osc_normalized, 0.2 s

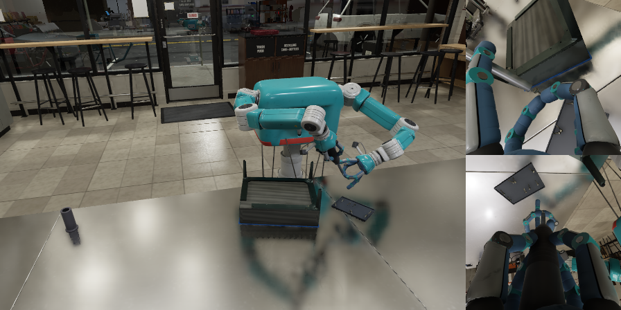R 525 -31 274, -27 54 -79, -71 45 55, 25, tips 0 -19 122, 19 0 122, 0 19 122, -19 0 122. L 484 52 146, -6 -87 -50, -100 2 8, 0, tips 0 5 111, 76 0 122, 0 -6 111, -75 0 122. Base. Camera 1484 -544 793, -89 12 -45, 15 99 -3

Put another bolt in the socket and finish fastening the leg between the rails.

[0.000, 0.000, 0.000, 0.000, 0.000, 0.000, 0.84, 0.000, 0.000, 0.000, 0.000, 0.000, 0.000, 0.000, 0.000, 0.000, 0.000, 0.000, 0.000, 0.004, -0.006, 0.014, 0.002, 0.020, -0.010, 1.00, 0.000, 0.000, 0.000, 0.000, 0.000, 0.000, 0.000, 0.000, 0.000, 0.000, 0.000, 0.000, 0.000, 0.000, 0.000]
